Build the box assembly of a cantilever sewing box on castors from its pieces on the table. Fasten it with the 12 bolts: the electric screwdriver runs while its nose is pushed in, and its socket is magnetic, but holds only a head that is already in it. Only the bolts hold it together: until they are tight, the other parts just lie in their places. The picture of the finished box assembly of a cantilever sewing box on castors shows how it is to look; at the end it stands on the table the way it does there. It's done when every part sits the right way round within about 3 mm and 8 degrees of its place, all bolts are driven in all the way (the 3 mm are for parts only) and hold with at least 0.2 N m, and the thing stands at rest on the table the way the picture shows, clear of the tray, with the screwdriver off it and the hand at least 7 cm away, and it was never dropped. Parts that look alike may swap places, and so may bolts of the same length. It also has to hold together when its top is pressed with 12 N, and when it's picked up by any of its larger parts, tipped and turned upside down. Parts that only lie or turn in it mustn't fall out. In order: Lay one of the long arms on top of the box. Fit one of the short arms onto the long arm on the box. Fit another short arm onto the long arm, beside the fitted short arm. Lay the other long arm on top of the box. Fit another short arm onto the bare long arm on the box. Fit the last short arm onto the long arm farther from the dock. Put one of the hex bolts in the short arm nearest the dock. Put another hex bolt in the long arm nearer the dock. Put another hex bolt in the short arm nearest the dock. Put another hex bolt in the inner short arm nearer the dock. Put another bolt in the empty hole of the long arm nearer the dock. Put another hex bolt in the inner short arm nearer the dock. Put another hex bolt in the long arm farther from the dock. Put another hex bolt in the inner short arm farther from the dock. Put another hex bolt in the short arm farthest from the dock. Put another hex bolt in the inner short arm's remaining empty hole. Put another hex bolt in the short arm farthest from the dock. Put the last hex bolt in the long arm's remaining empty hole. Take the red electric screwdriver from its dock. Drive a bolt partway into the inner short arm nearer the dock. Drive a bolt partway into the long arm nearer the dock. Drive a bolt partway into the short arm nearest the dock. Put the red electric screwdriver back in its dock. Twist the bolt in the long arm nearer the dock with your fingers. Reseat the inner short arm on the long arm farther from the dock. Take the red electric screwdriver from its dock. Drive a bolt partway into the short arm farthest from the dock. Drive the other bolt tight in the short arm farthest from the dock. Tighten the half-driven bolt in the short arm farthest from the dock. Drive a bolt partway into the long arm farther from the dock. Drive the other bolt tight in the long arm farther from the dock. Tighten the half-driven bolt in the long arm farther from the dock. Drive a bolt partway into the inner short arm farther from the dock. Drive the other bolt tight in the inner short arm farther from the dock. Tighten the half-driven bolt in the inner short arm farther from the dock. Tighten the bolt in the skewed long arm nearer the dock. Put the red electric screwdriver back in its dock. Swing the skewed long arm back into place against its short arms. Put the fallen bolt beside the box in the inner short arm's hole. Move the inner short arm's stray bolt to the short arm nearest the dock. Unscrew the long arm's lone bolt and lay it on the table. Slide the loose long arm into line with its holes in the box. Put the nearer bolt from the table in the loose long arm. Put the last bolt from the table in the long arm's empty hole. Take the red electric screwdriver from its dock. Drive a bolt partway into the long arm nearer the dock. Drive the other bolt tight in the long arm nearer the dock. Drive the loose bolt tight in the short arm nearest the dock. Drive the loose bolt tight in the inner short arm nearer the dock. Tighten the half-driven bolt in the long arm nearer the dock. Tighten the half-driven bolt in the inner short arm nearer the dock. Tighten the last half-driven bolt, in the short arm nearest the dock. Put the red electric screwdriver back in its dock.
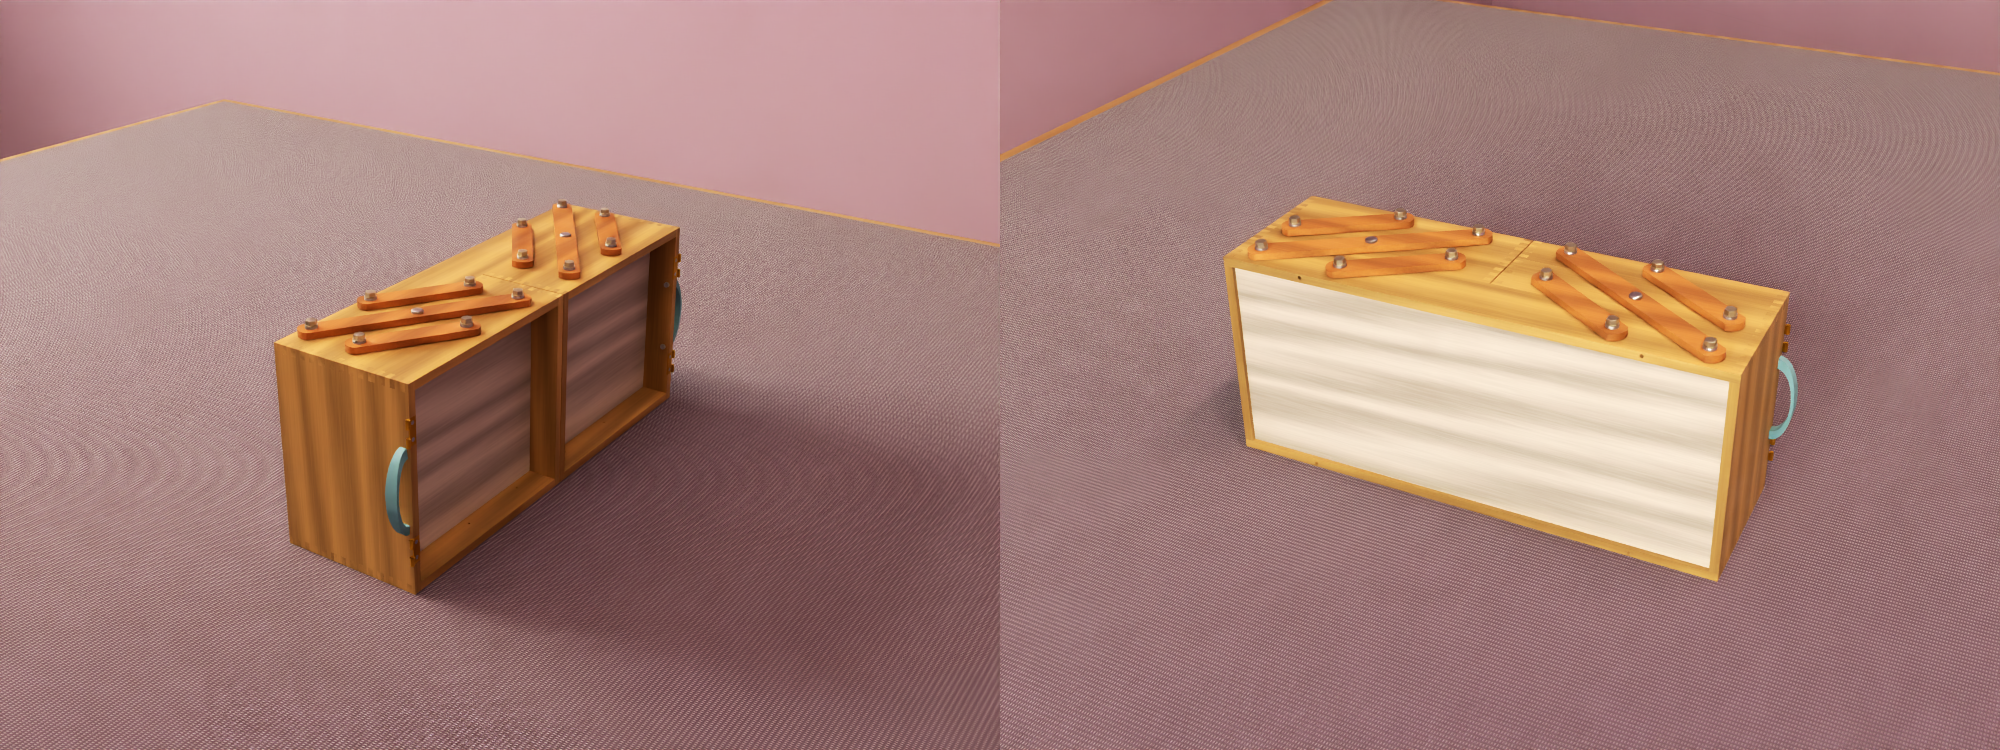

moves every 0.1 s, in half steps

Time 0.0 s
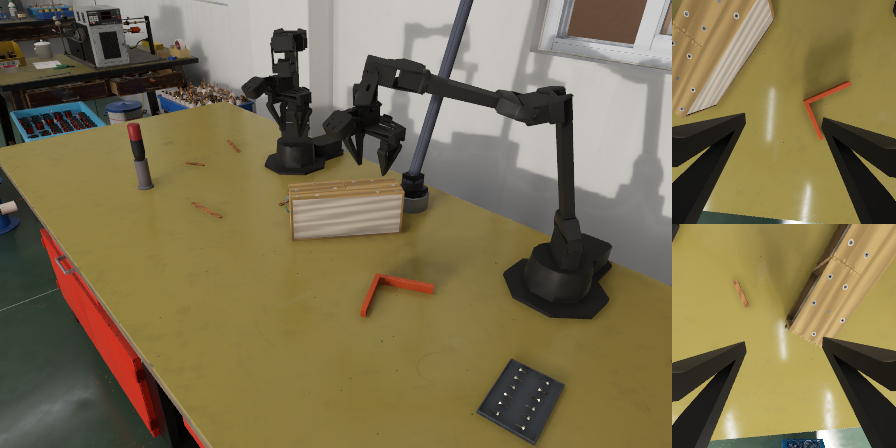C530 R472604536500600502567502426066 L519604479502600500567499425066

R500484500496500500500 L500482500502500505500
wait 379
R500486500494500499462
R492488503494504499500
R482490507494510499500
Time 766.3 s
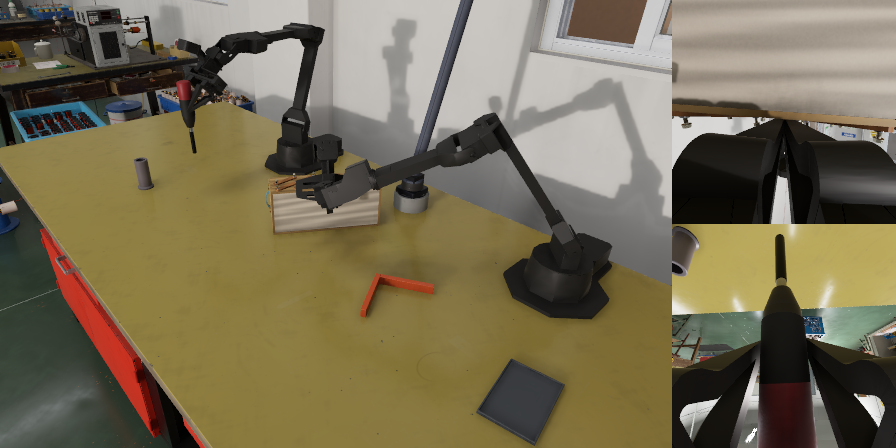C530 R403596557446568450572506431036 L497639530496540592400497497000

R624456437493456506500
R625454435491456505500
R623454435491456505500
R624456433492456503500
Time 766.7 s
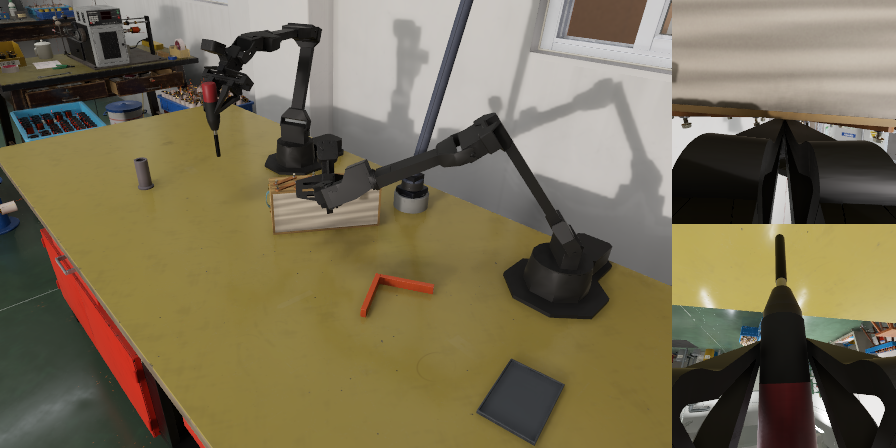C530 R422595547460569440586506450036 L497639530496540592400497497000

R623454430490456502500
R622456427490456502500
R622460427490456502500
R625460426490456502500
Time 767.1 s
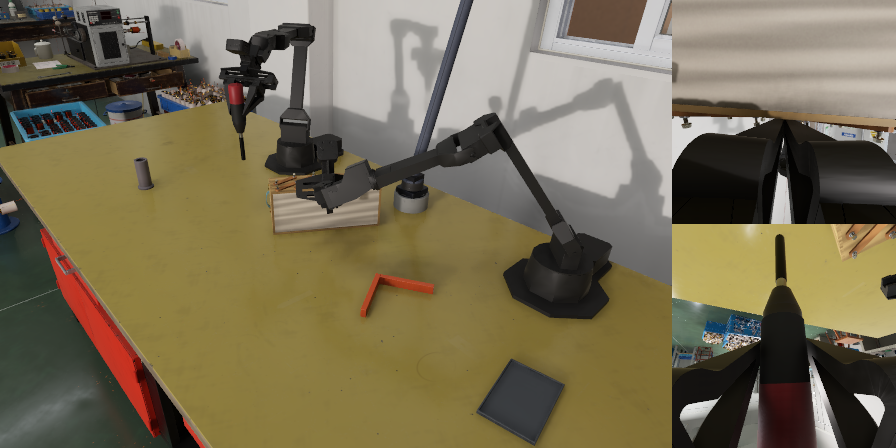C530 R441593537475569432596506471036 L497639530496540592400497497000

R628456428488456501500
R632452430488456501500
R629454433488458501500
R621456436488460501500
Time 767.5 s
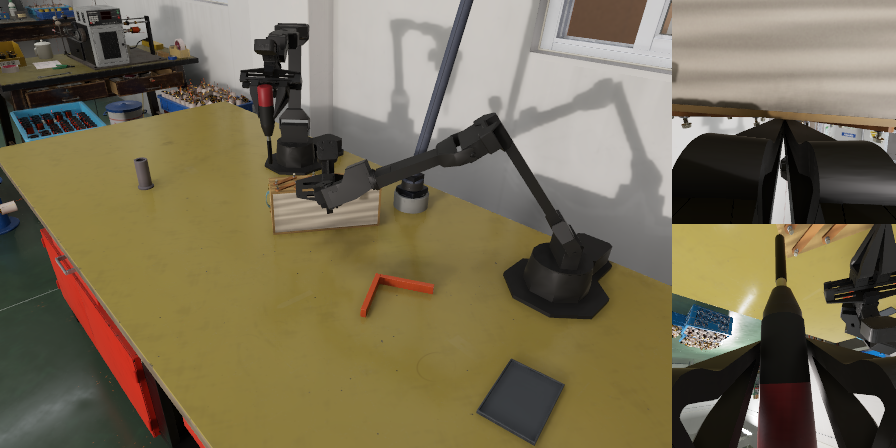C530 R461592527492568428600506494036 L497639530496540592400497497000

R606466444488464501500
R587476451489470500500
R565486463489478500500
R545496474490486498500
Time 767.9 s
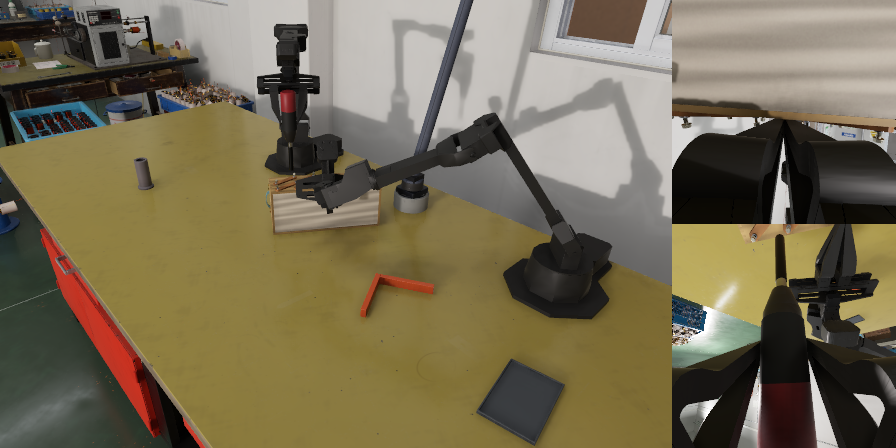C530 R473593521502568427599506509036 L497639530496540592400497497000

R529496484491490500500
R517500492
R510500498
R508494497494498499500
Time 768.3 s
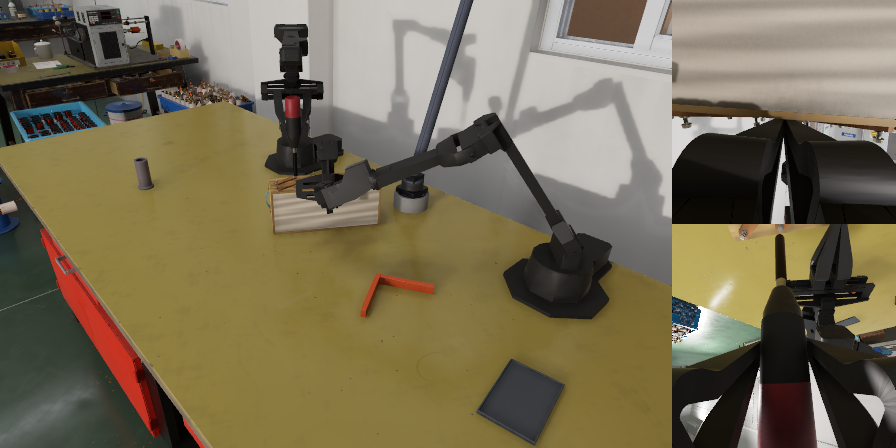C530 R476596520505568427599506512036 L497639530496540592400497497000

hold
hold
hold
hold
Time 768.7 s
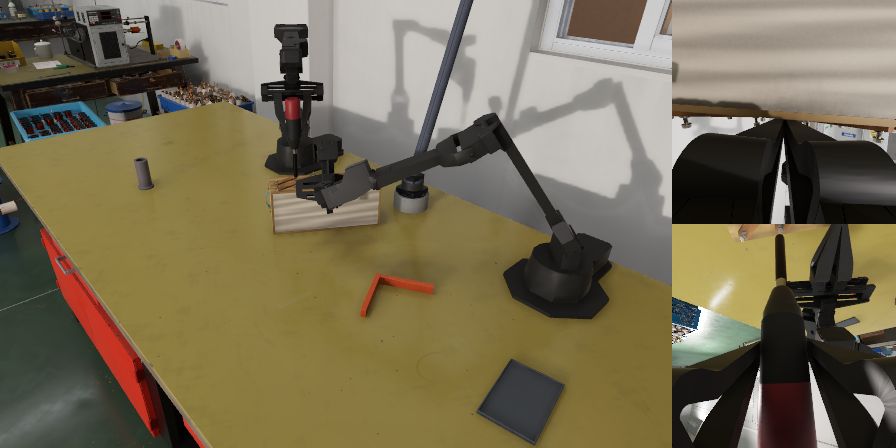C530 R476597519505568427599506512036 L497639530496540592400497497000

hold
hold
hold
hold
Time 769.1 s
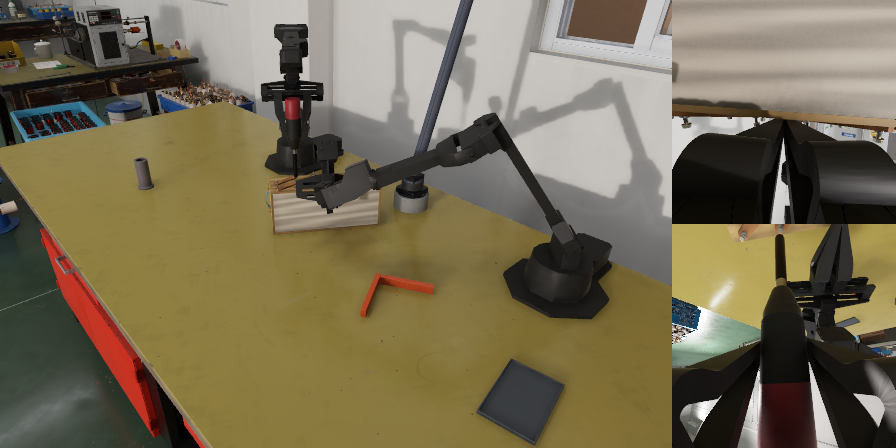C530 R476597519505568427599506512036 L497639530496540592400497497000

hold
hold
hold
hold
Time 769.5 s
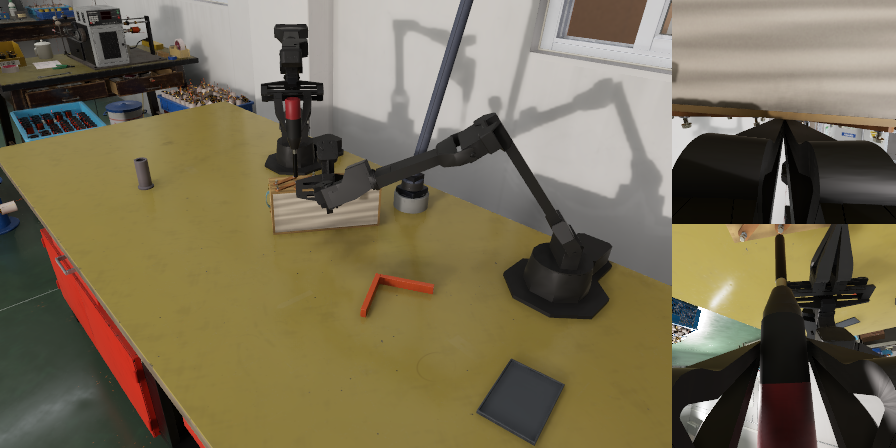C530 R476597519505568427599506512036 L497639530496540592400497497000

hold
hold
hold
hold
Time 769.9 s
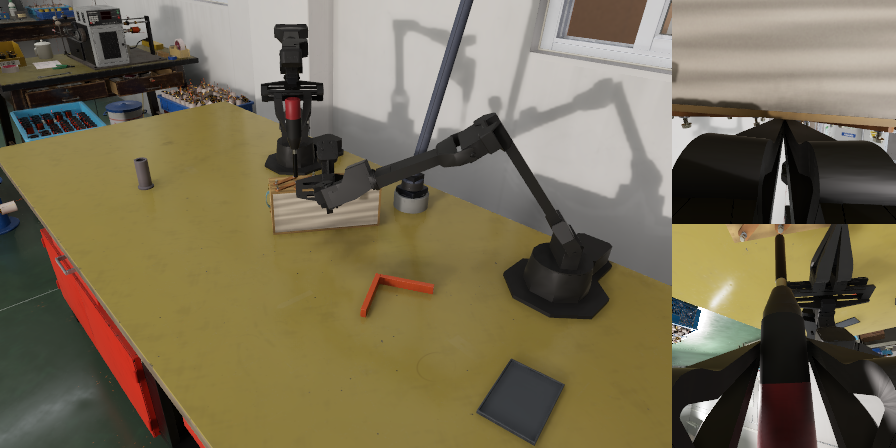C530 R476597519505568427599506512036 L497639530496540592400497497000

hold
hold
hold
hold
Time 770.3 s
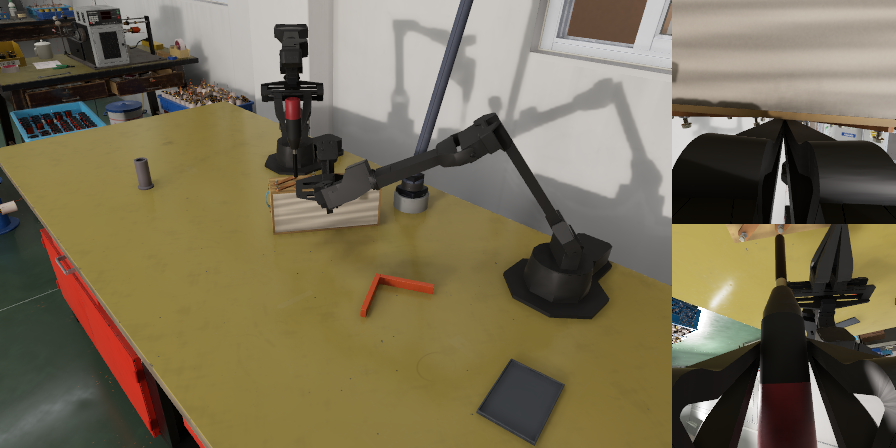C530 R476597519505568427599506512036 L497639530496540592400497497000

hold
hold
hold
hold
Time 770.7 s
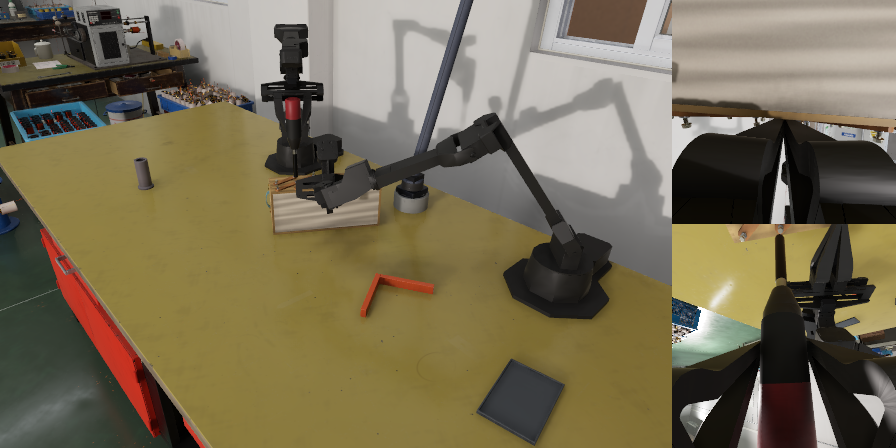C530 R476597519505568427599506512036 L497639530496540592400497497000

hold
hold
hold
hold
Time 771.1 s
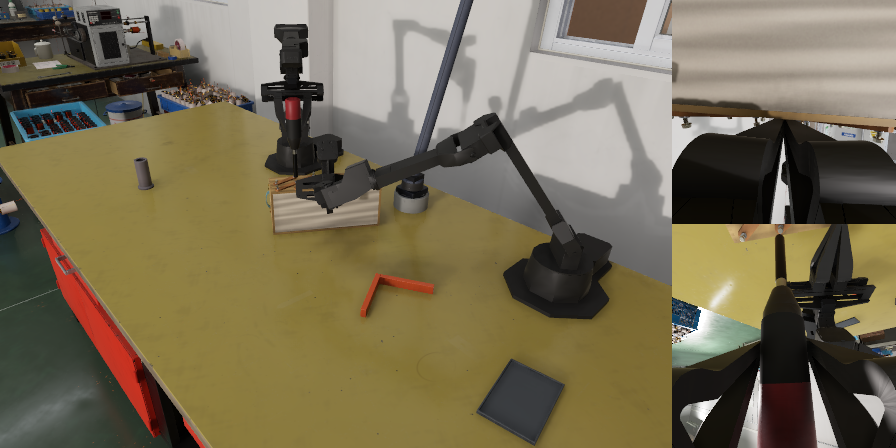C530 R476597519505568427599506512036 L497639530496540592400497497000

hold
hold
hold
hold
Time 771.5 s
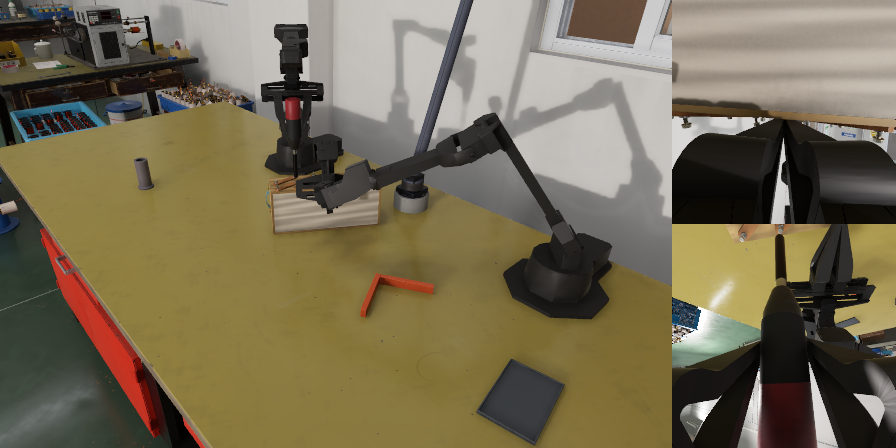C530 R476597519505568427599506512036 L497639530496540592400497497000

hold
hold
hold
hold
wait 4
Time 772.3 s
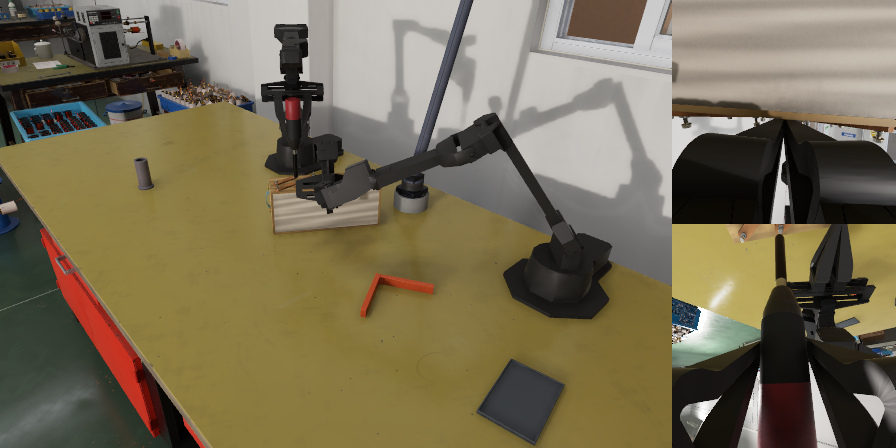C530 R476597519505568427599506512036 L497639530496540592400497497000

hold
hold
hold
hold
hold
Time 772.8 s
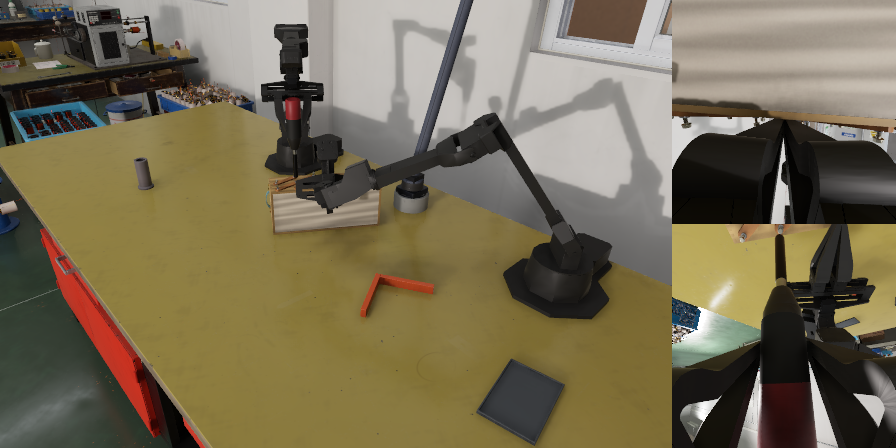C530 R476597519505568427599506512036 L497639530496540592400497497000

hold
hold
hold
hold
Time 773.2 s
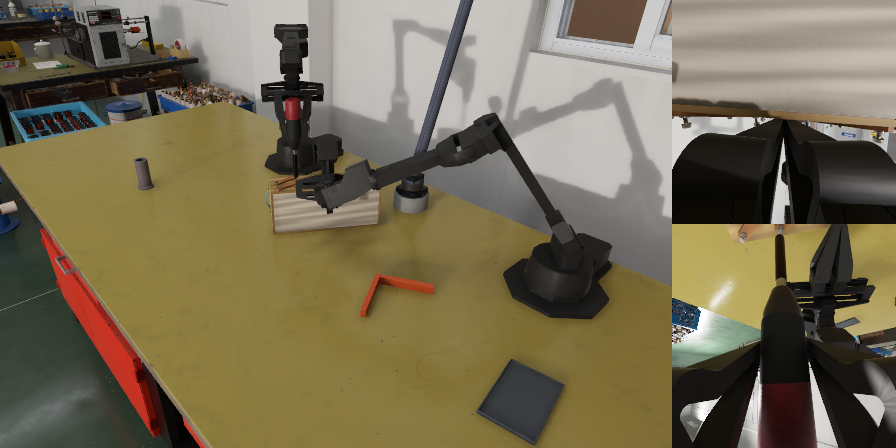C530 R476597519505568427599506512036 L497639530496540592400497497000

hold
hold
hold
hold
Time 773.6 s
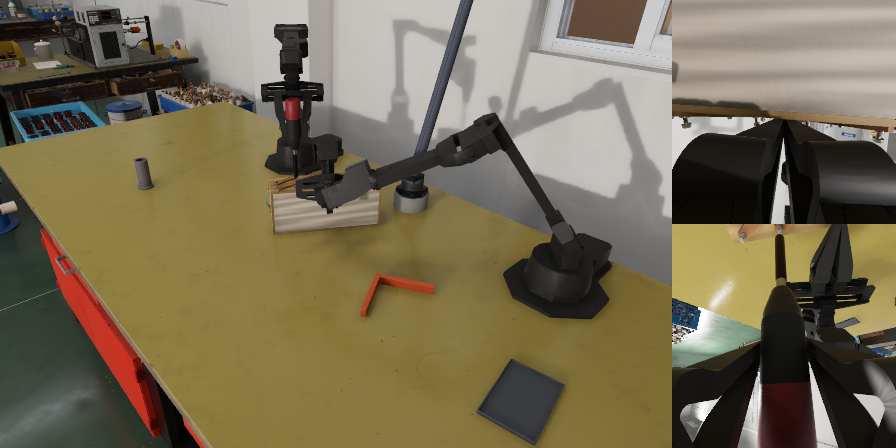C530 R476597519505568427599506512036 L497639530496540592400497497000

hold
hold
hold
hold
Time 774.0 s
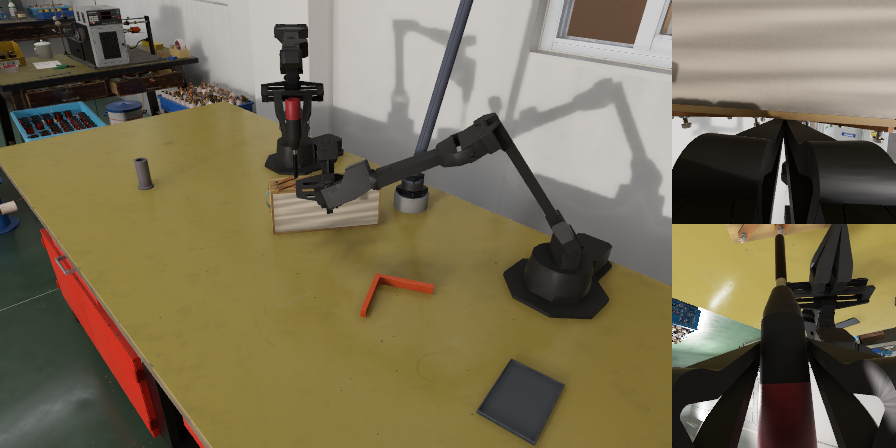C530 R476597519505568427599506512036 L497639530496540592400497497000

hold
hold
hold
hold
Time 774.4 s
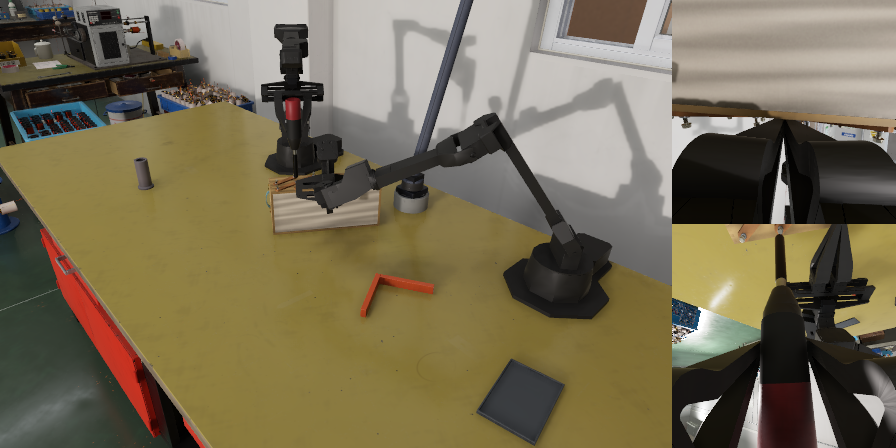C530 R476597520505568427599506512036 L497639530496540592400497497000

hold
hold
hold
hold
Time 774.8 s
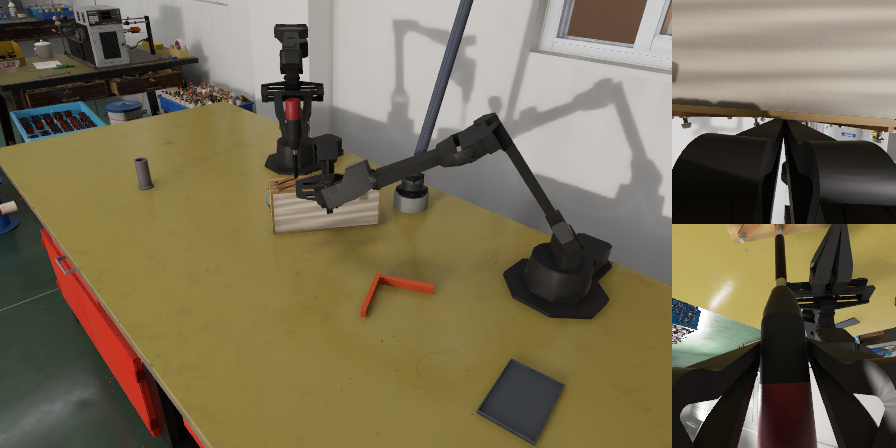C530 R476597520505568427599506512036 L497639530496540592400497497000

hold
hold
hold
R505472494
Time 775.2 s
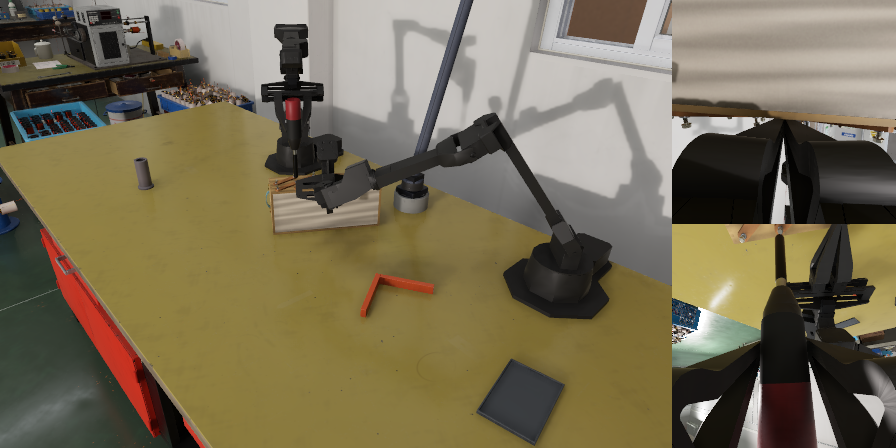C530 R476597520505568427599506512036 L497639530496540592400497497000

R505470489
R507470485
R507466484
R507466485
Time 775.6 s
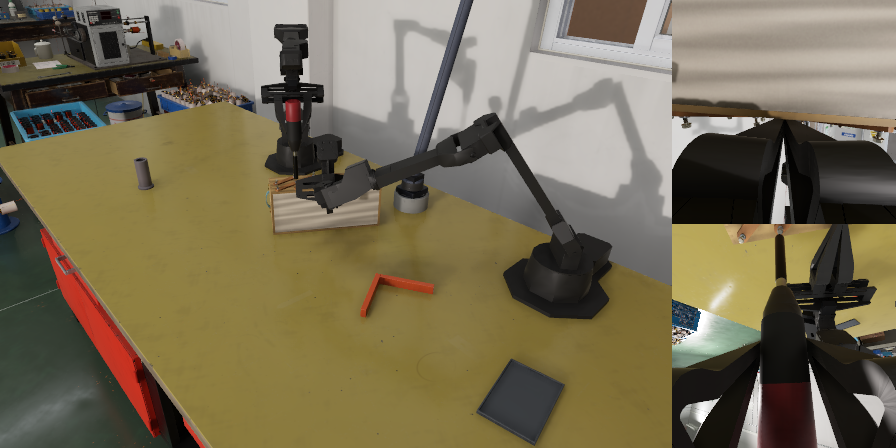C530 R476598519505569428599506512036 L497639530496540592400497497000

R506466487
hold
hold
hold
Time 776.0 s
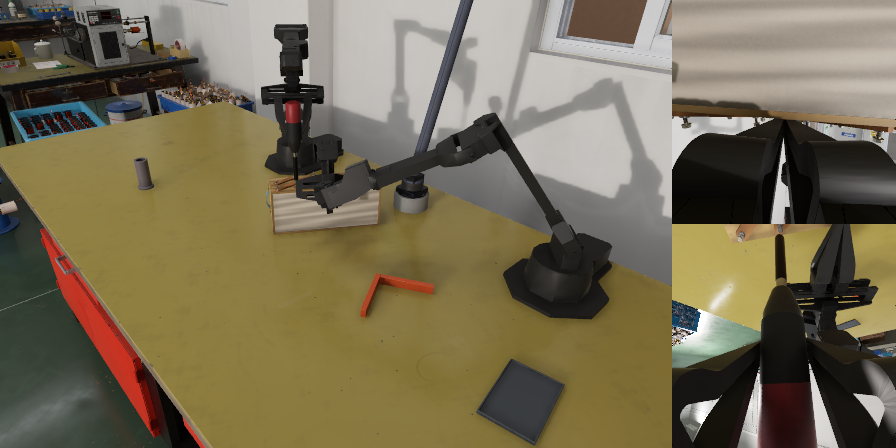C530 R476599518505569428599506512036 L497639530496540592400497497000

hold
hold
hold
hold
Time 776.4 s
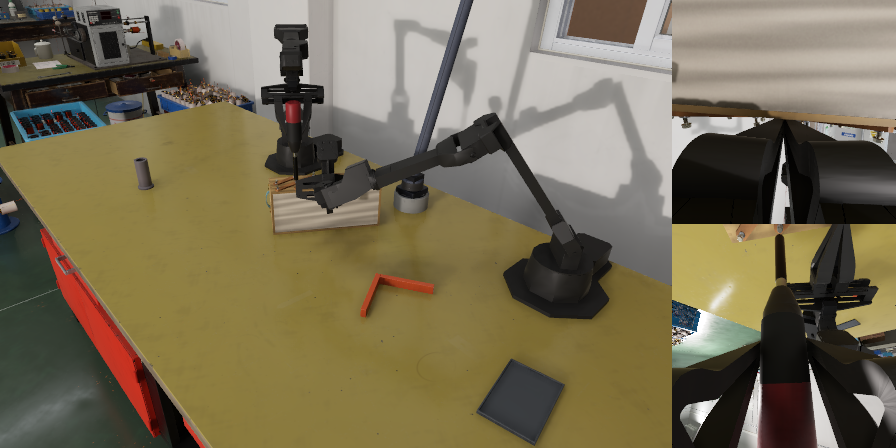C530 R476599518505569428599506512036 L497639530496540592400497497000

hold
hold
hold
hold
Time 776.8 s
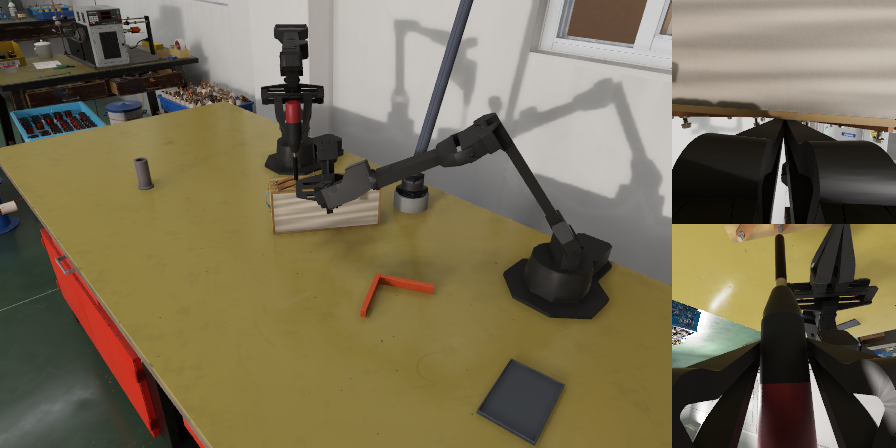C530 R476599518505569428599506512036 L497639530496540592400497497000

hold
hold
hold
hold
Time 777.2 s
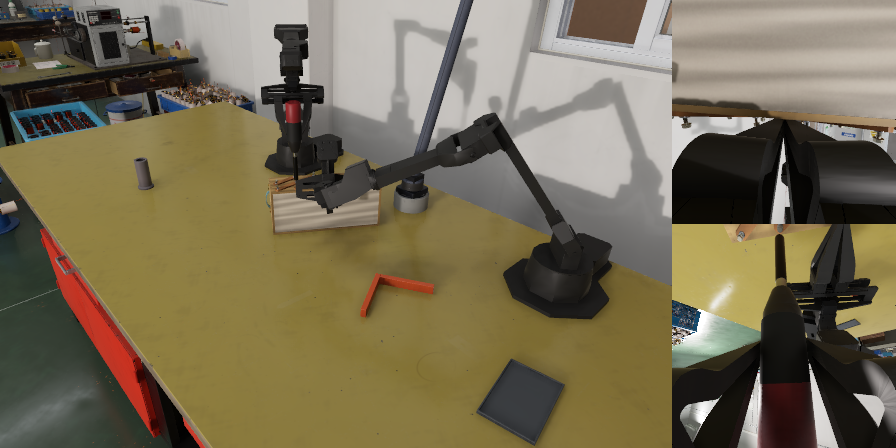C530 R476599518505569428599506512036 L497639530496540592400497497000

hold
hold
hold
hold
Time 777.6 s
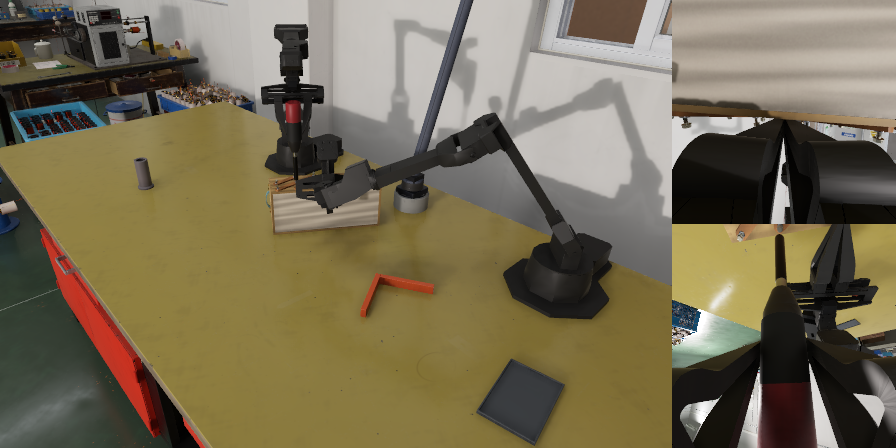C530 R476599518505569428599506512036 L497639530496540592400497497000

hold
hold
hold
hold
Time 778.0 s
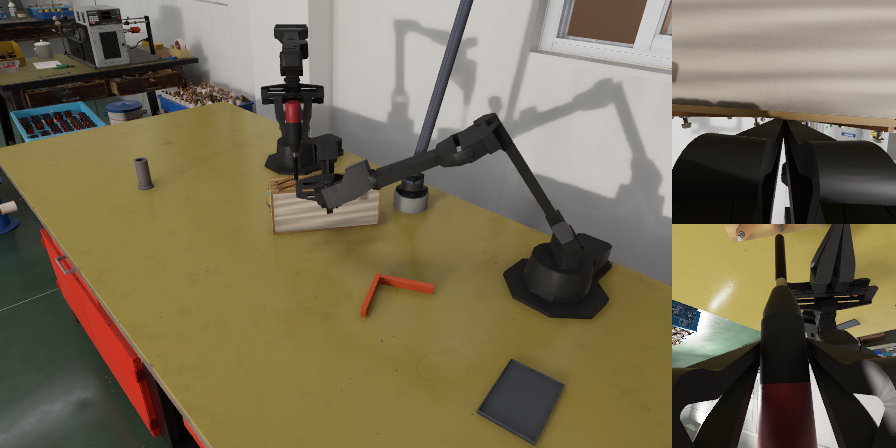C530 R476598518505569428599506512036 L497639530496540592400497497000

hold
hold
hold
hold
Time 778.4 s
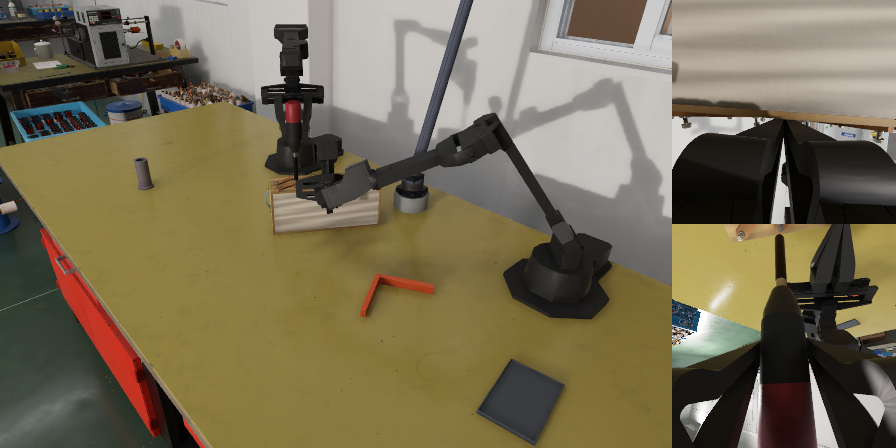C530 R476598518505569428599506512036 L497639530496540592400497497000

hold
hold
hold
hold
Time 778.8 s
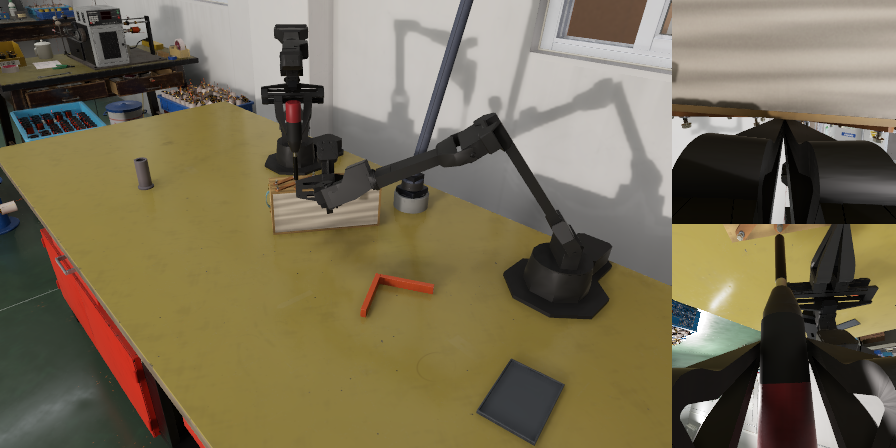C530 R476598518505569428599506512036 L497639530496540592400497497000

hold
hold
hold
hold
hold
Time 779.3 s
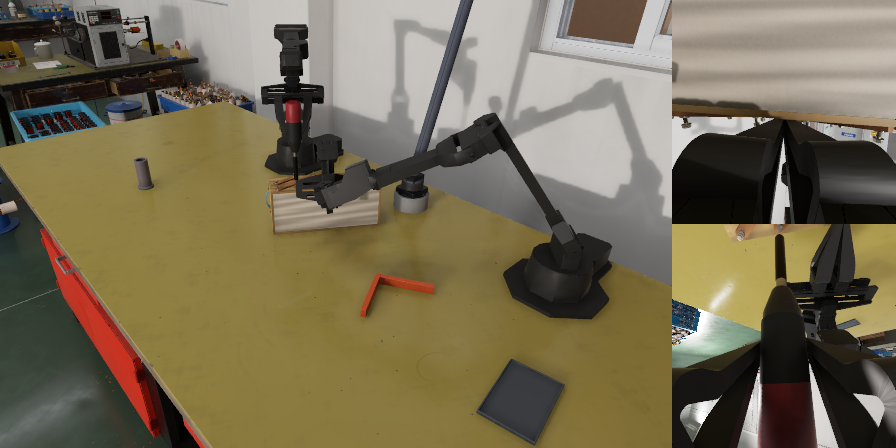C530 R476598518505569428599506512036 L497639530496540592400497497000

hold
hold
R505464494
R504464500
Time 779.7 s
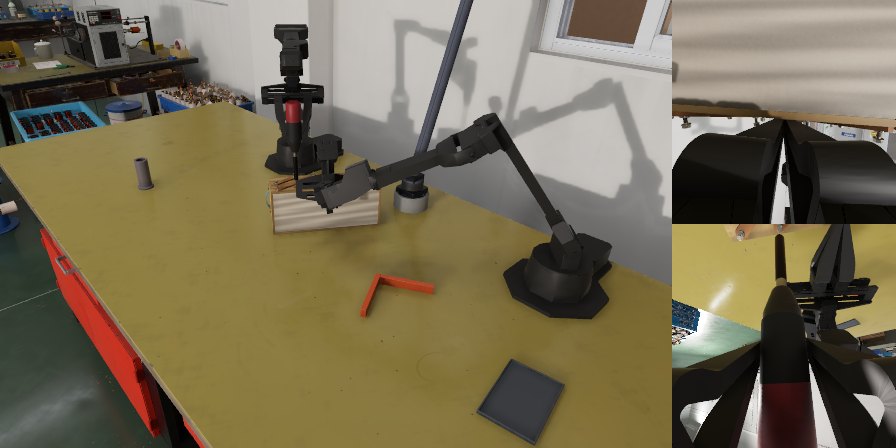C530 R476598518505569428599506512036 L497639530496540592400497497000

R504462506487498499500
R503464508
R503468508
R503468508
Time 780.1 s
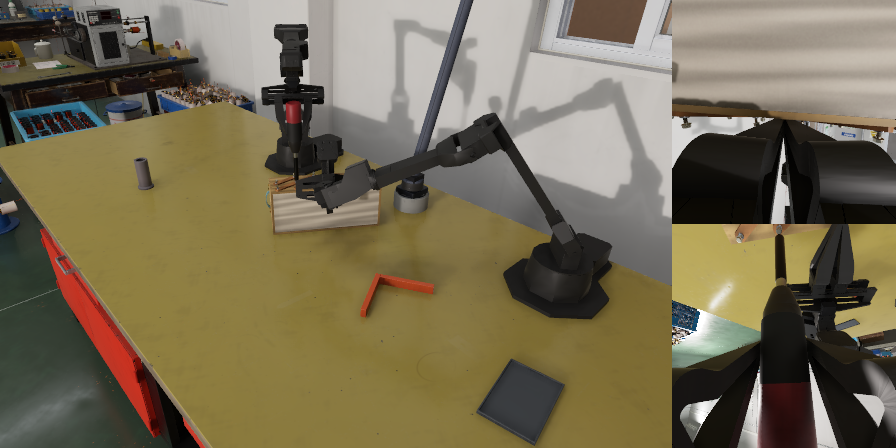C530 R477599518505569427599506513036 L497639530496540592400497497000

R502468505
R503468503
R503468503
R504470502
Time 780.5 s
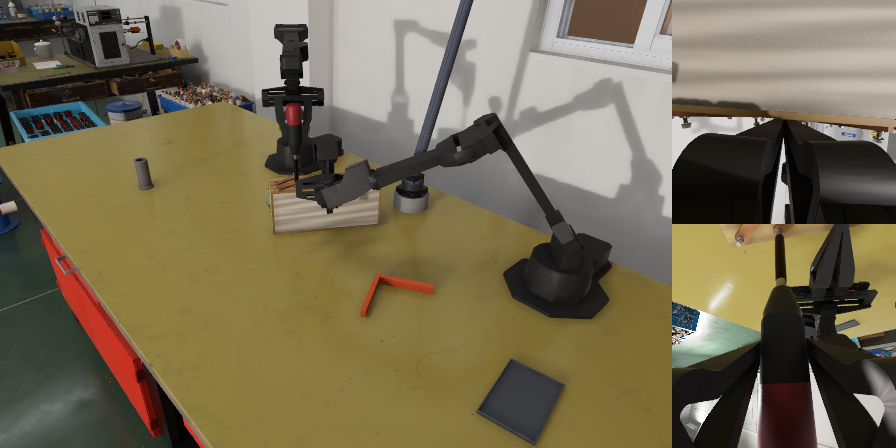C530 R477600519505568427599506513036 L497639530496540592400497497000

R504470502
R504470502
hold
R504468502
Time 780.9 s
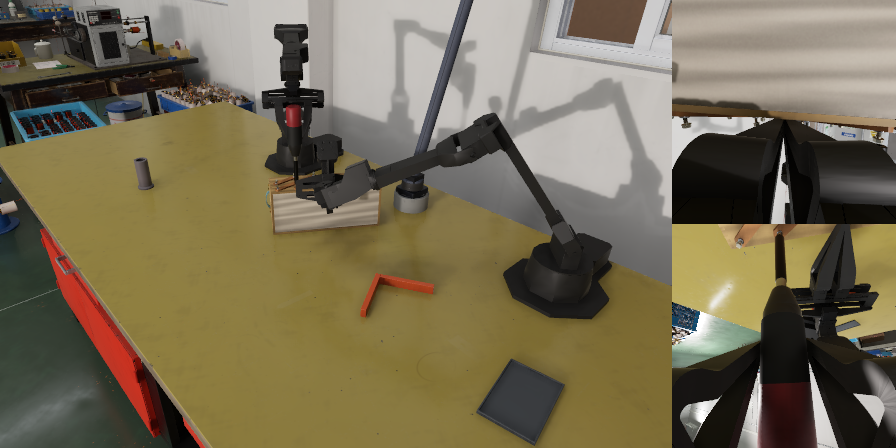C530 R477601519505568427599506513036 L497639530496540592400497497000

R504468502
hold
hold
hold
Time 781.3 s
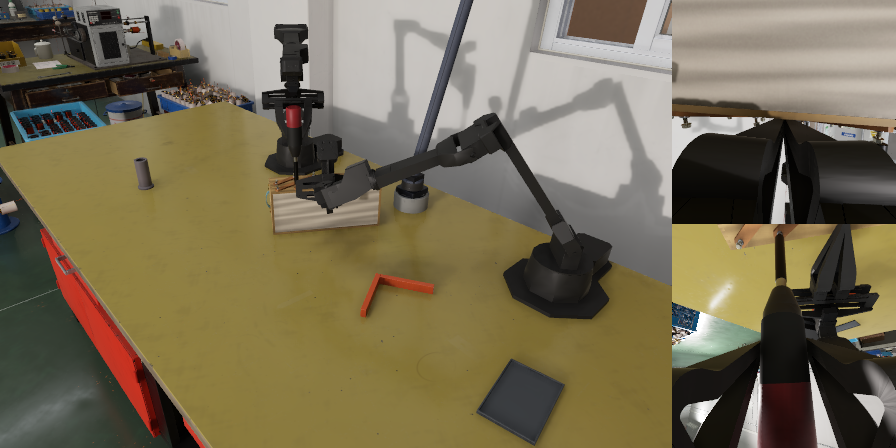C530 R477602519505568427599506513036 L497639530496540592400497497000

hold
hold
hold
hold
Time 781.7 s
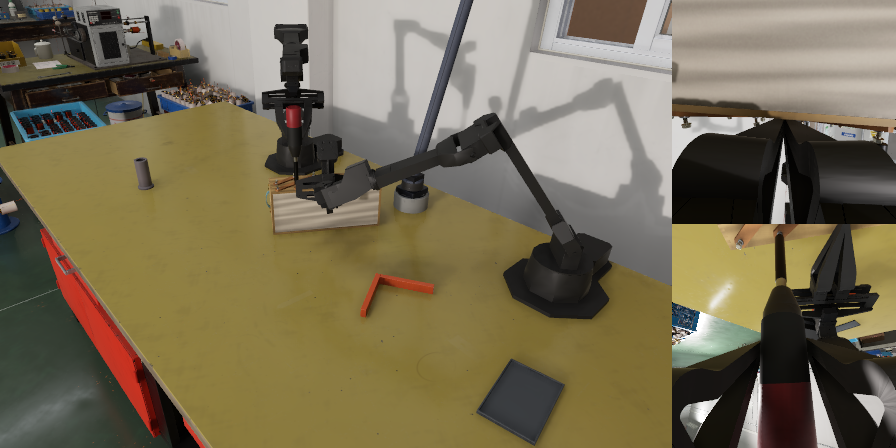C530 R477602519505568427599506513036 L497639530496540592400497497000

hold
hold
R502468496492500499500
R501472492
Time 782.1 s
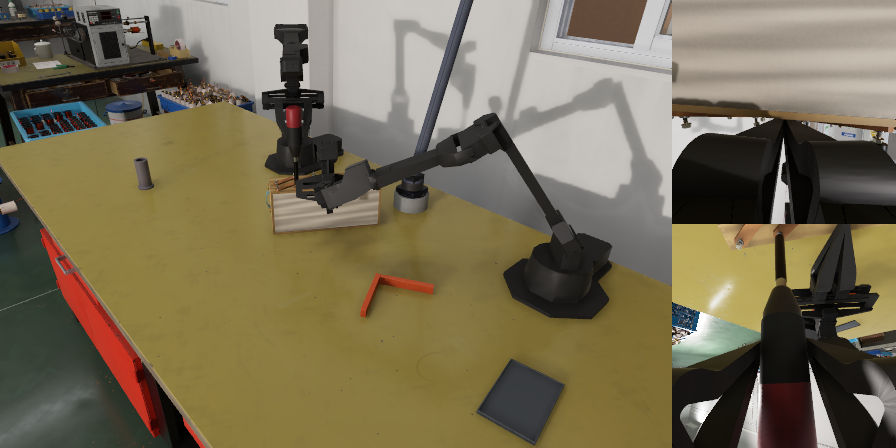C530 R477602519505568427599506513036 L497639530496540592400497497000

hold
R502474490
R502472490
hold
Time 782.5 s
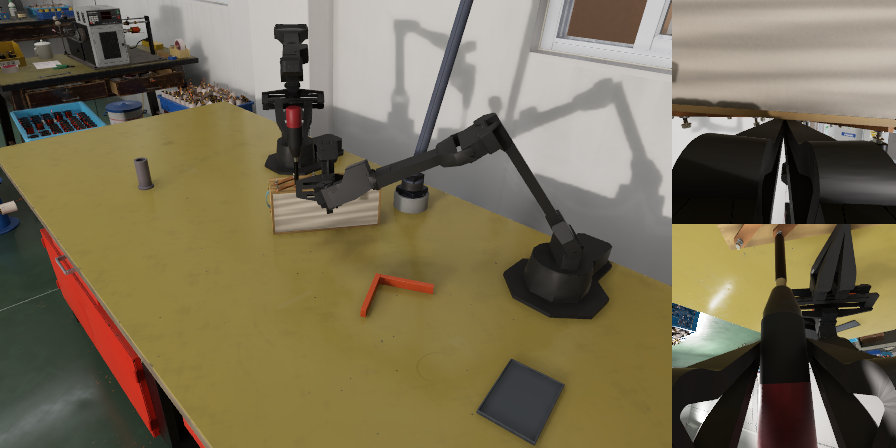C530 R477602519505568427599506513036 L497639530496540592400497497000

R502472490
R502474490
R504478491
R505482494494498499500
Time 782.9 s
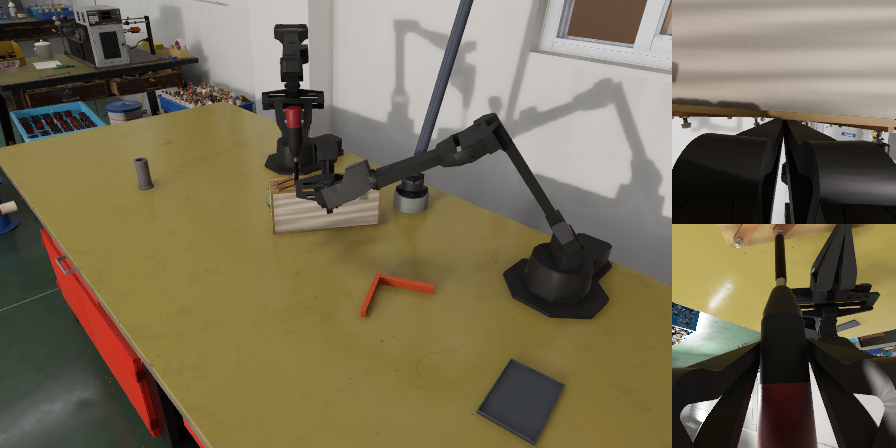C530 R477602518505568427599506513036 L497639530496540592400497497000

hold
R506482496
hold
hold
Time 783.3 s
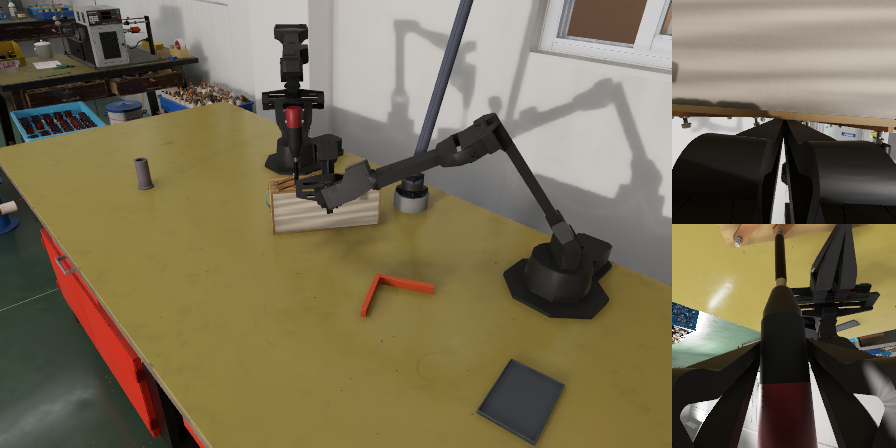C530 R477602518506568427599506513036 L497639530496540592400497497000

R500482496496500500500
R495482496496502500500
R492482494
hold
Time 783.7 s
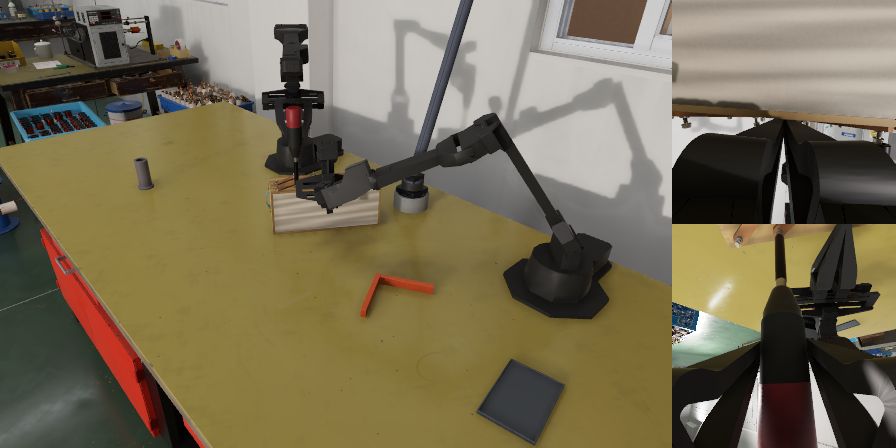C530 R477602518505568427599506513036 L497639530496540592400497497000

hold
hold
R498482495
R502482495496500500500
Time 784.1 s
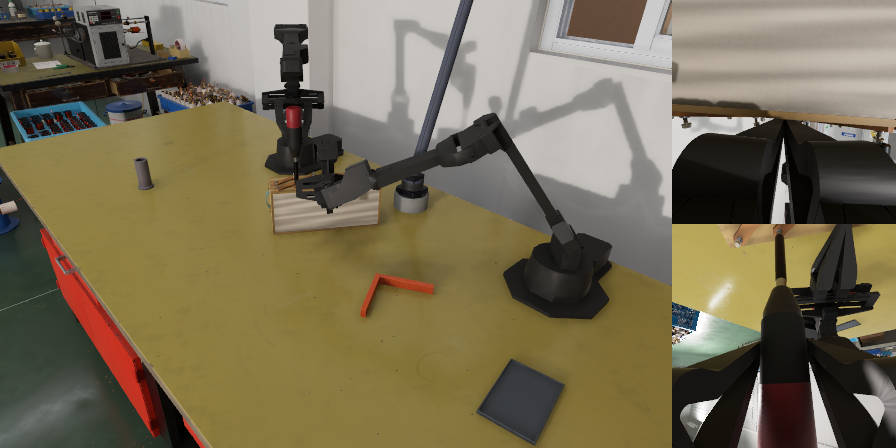C530 R477602518505568427599506512036 L497639530496540592400497497000

R504482495
hold
hold
R502482495
hold
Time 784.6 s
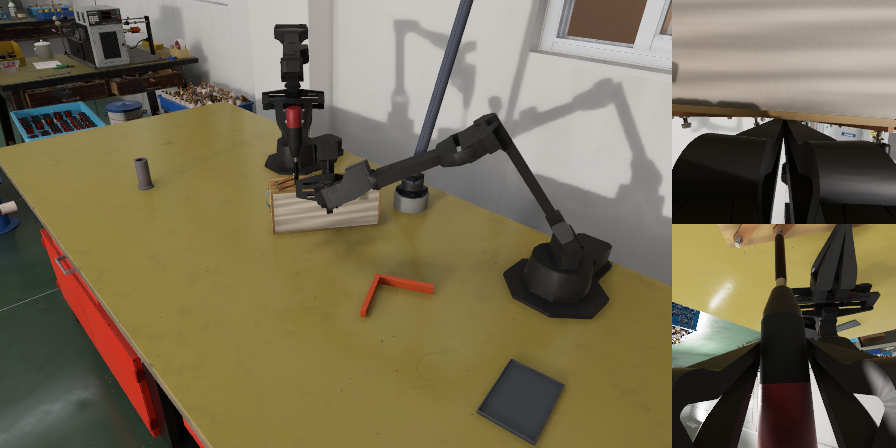C530 R477602518505568427599506513036 L497639530496540592400497497000

hold
hold
hold
hold
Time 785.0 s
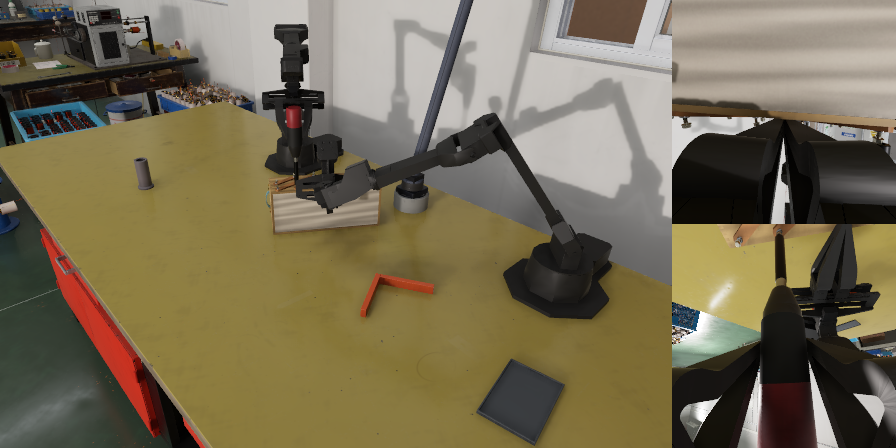C530 R477602518505568427599506513036 L497639530496540592400497497000

hold
hold
hold
hold
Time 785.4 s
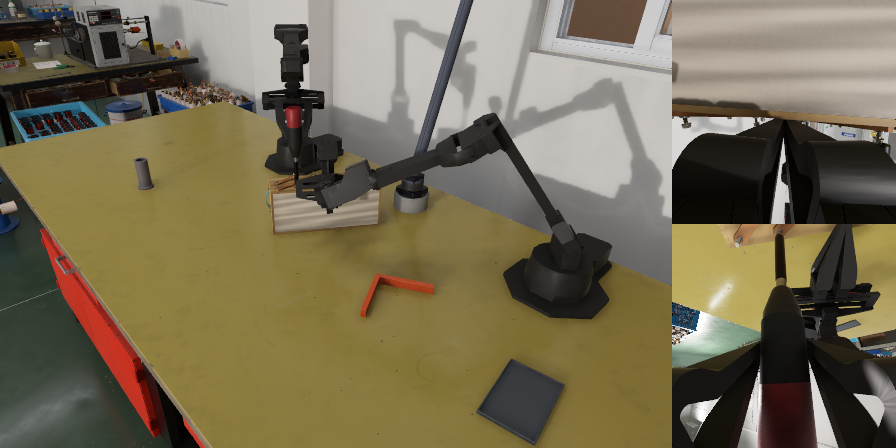C530 R477602518505568427599506513036 L497639530496540592400497497000

hold
R500484496
R496486498
R493486497496502500500
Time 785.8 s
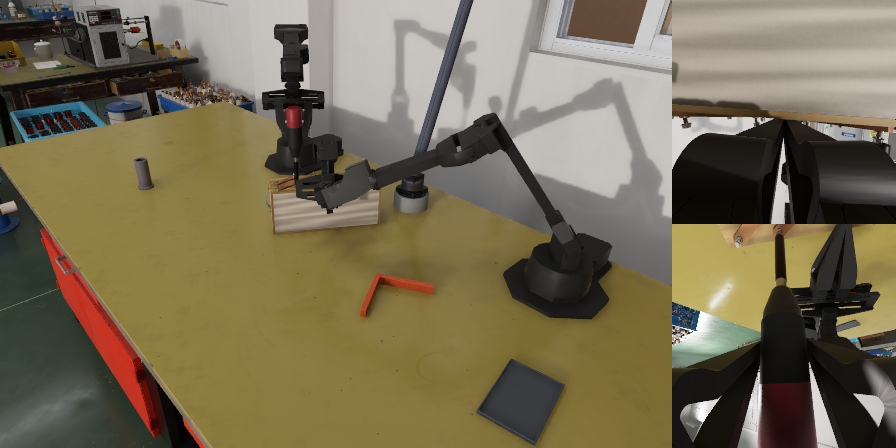C530 R477602518505568427599506513036 L497639530496540592400497497000

R491484496
R493480497494502499500
R499478502
R500476504492500499500
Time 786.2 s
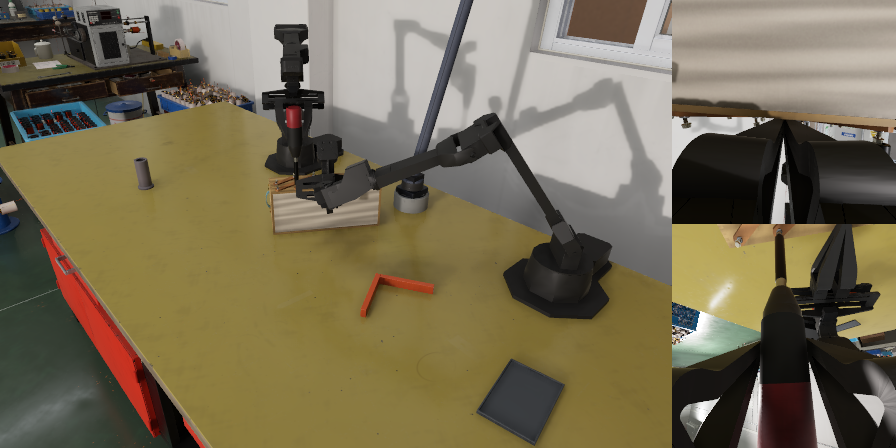C530 R477602518505568427599506513036 L497639530496540592400497497000

R502476505
R503474503
R505474498494498499500
R507474494
